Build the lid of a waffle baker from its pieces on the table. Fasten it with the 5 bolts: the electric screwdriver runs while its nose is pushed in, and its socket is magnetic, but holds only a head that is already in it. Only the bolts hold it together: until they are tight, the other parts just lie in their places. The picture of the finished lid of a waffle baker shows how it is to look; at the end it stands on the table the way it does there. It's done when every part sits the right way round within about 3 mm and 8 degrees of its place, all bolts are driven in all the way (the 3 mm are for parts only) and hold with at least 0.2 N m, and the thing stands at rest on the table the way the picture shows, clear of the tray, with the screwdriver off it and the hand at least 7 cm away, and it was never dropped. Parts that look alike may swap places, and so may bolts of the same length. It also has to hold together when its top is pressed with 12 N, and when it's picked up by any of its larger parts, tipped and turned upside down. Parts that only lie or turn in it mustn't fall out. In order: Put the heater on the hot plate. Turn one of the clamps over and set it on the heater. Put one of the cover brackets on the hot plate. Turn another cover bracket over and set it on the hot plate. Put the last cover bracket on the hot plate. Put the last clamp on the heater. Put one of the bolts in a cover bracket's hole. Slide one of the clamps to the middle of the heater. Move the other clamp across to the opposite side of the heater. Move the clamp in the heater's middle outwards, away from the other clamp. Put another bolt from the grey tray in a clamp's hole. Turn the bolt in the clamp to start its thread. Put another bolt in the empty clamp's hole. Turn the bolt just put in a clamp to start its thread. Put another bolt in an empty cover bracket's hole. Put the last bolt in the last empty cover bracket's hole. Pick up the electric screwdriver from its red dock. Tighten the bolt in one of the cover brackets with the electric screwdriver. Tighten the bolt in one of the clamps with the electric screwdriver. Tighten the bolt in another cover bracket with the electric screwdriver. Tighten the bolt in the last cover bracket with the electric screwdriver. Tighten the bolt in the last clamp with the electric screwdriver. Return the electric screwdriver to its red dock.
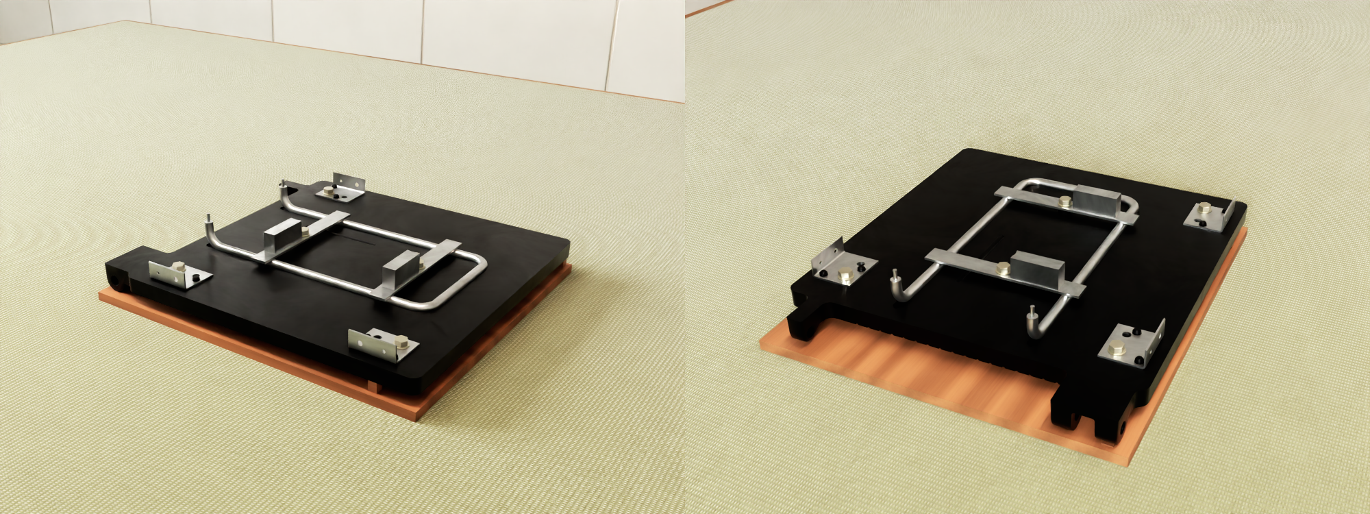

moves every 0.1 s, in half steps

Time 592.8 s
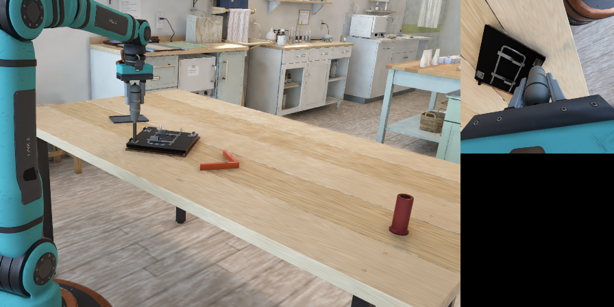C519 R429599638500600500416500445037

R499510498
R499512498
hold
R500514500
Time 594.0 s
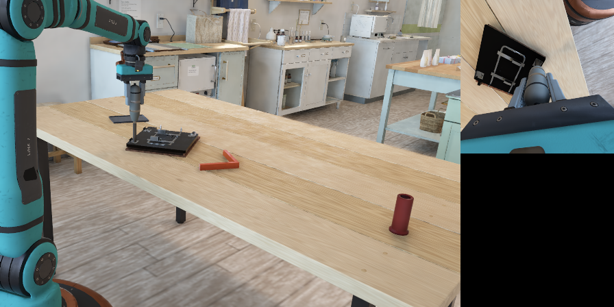C519 R429599638500600500416500445037

hold
hold
hold
hold
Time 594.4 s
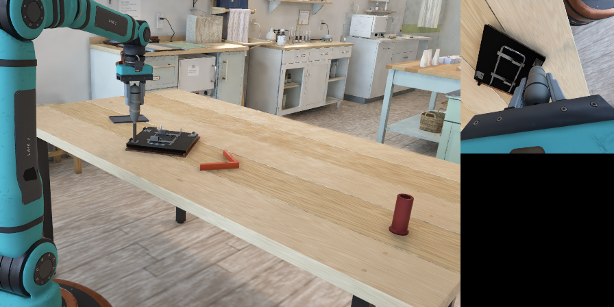C519 R429599638500600500416500445037

hold
hold
hold
hold
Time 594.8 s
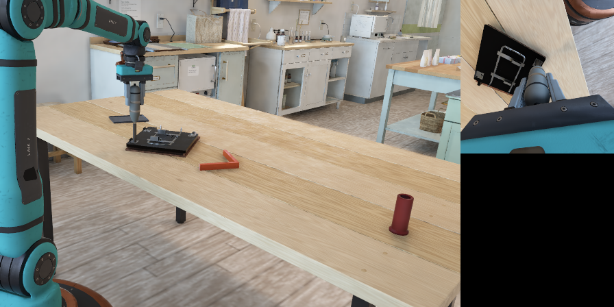C519 R429599638500600500416500445037

hold
hold
hold
hold
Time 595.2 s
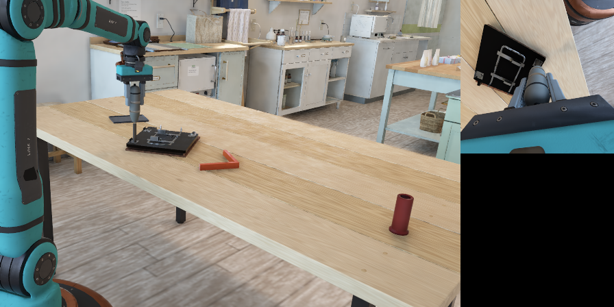C519 R429600638500600500416500445037

hold
hold
hold
hold
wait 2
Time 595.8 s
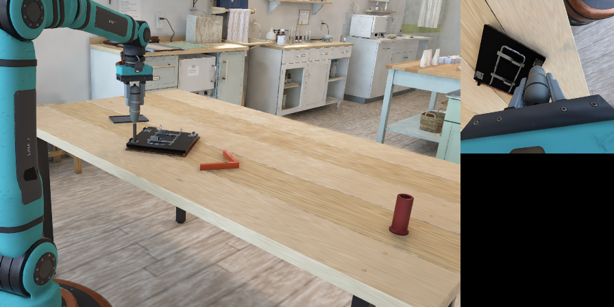C519 R429600638500600500416500445037

hold
hold
hold
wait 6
R501500498
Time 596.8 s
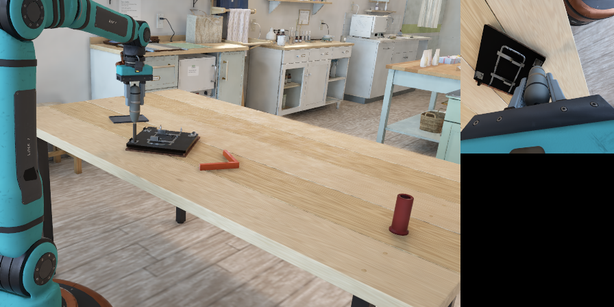C519 R429600638500600500416500445037

R501492498
R501484498
R499478498
R501470498
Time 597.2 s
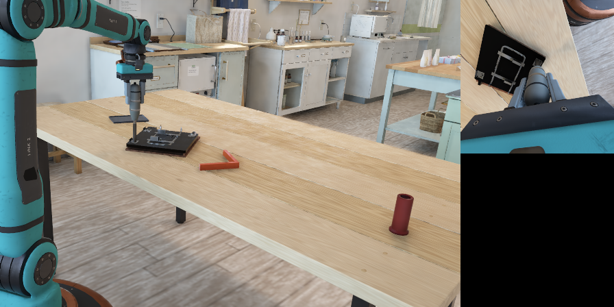C519 R429598638500600500416500445037

R502460499
R521462508
R545470519
R566480531
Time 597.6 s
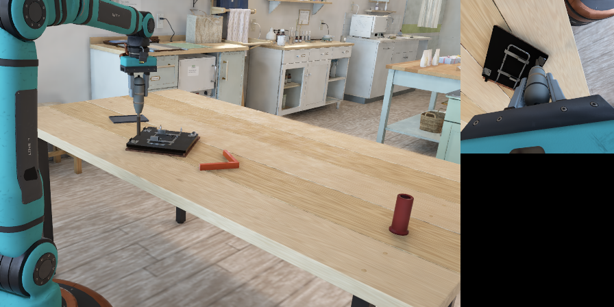C519 R434592640500600500416500445037

R577490536
R570494532
R560498523
R542498514
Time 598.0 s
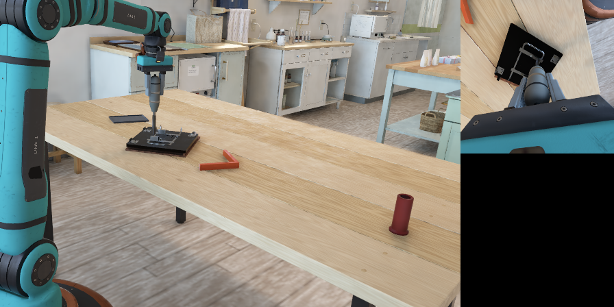C519 R444592645500600500416500445037

R529500508
R515500504
hold
hold
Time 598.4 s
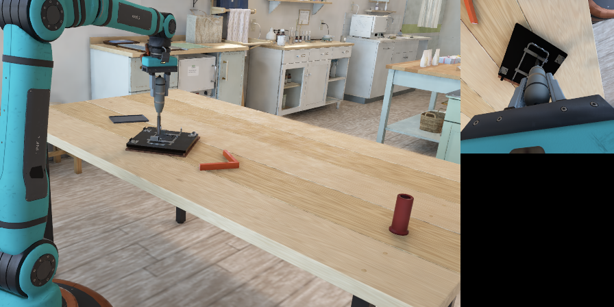C519 R448593647500600500416500445037

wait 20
R504496495
R510498486
R514504479
R514508479
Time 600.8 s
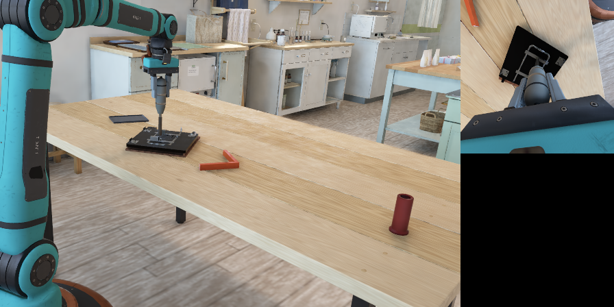C519 R450593645500600500416500445037

R509510484
R502508492
R499506496
R499506498
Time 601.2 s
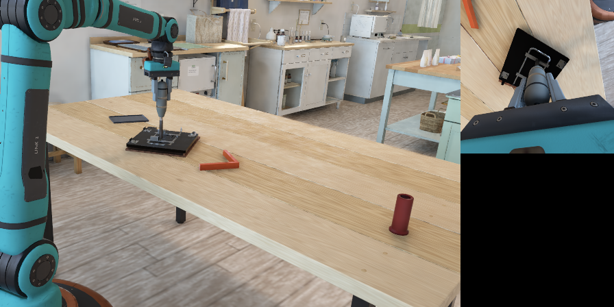C519 R451596644500600500416500445037

R499506498
R499506498
R499510498
R499510498
